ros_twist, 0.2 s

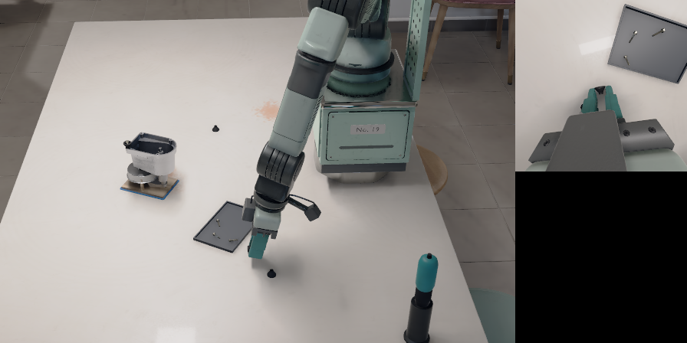R 248 355 35, 21 -5 -98, -6 -100 4, 18. Camera 282 1589 1091, -3 -82 -57, -100 4 -1

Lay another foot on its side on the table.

twist: {linear: {x: -0.011, y: 0.003, z: -0.058}, angular: {x: 0.12, y: -0.07, z: -0.13}}
gripper: {position: 0.014}
